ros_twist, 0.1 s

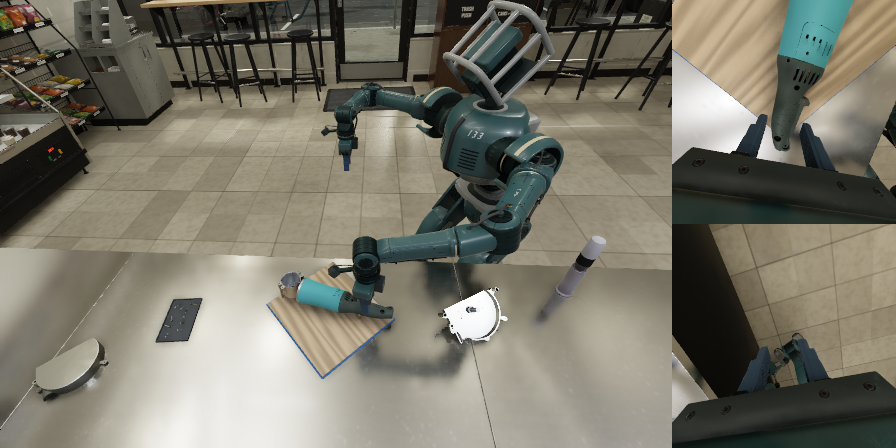R 399 -289 933, -1 0 -100, -49 -87 0, 40. L 582 278 851, -5 -2 -100, -65 -75 5, 46. Base. Camera 821 750 1618, -24 -71 -67, -93 37 -6

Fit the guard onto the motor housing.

right_twist: {linear: {x: 0.000, y: 0.000, z: 0.000}, angular: {x: 0.00, y: 0.00, z: 0.00}}
right_gripper: {position: 0.040}
left_twist: {linear: {x: -0.126, y: 0.100, z: 0.084}, angular: {x: -0.28, y: 0.09, z: 0.39}}
left_gripper: {position: 0.049}
cmd_vel: {linear: {x: 0.000, y: 0.000}, angular: {z: 0.00}}
